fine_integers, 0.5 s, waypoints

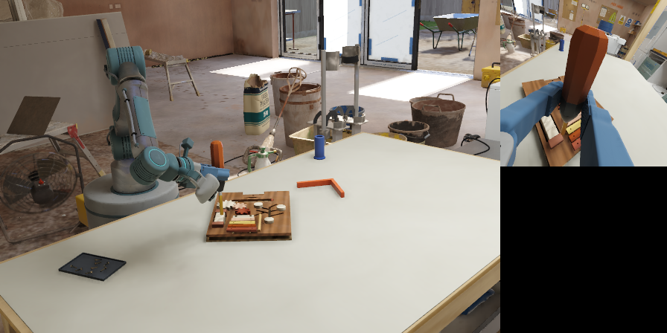R 569 -9 189, -1 93 -36, 100 2 1, 33. Base. Camera 1688 -878 713, -71 62 -34, 67 74 -5
56942,-899,18924,-14576,-14879,-10100,3338,0,0,0

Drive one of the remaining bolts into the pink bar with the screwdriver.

51987,-19061,18999,-16541,-13588,-11205,1955,-1,1,0
